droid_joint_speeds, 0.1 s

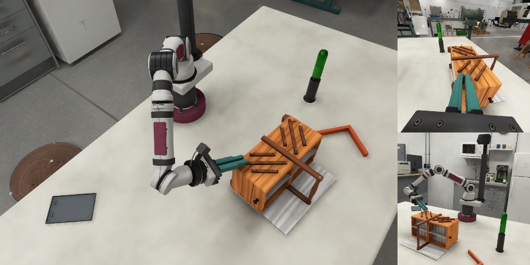R joints 52 56 76 15 118 1, 389 -175 176, 35 87 -36, 92 -38 -2, 6. Camera 645 -603 921, -44 45 -78, 77 64 -6

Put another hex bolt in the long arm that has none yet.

[0.00, -0.03, 0.06, 0.04, -0.09, -0.04, 0.96]
